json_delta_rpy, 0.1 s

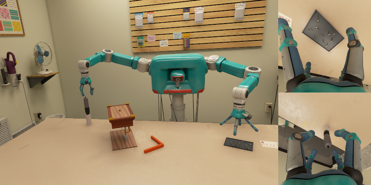R 323 -670 268, 1 -2 -100, -26 -97 1, 70, tips 0 -42 123, 41 0 123, 0 41 123, -42 0 123. L 527 336 96, 0 0 -100, 90 -43 0, 126, tips 0 73 123, 96 0 109, 0 -72 123, -93 0 112. Base. Camera 1654 -11 643, -95 -19 -27, -17 98 -7

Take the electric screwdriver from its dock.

{"right": {"position": {"x": -6.5, "y": -10.0, "z": -0.1}, "rotation": {"roll": 0.5, "pitch": 0.2, "yaw": 1.1}}}
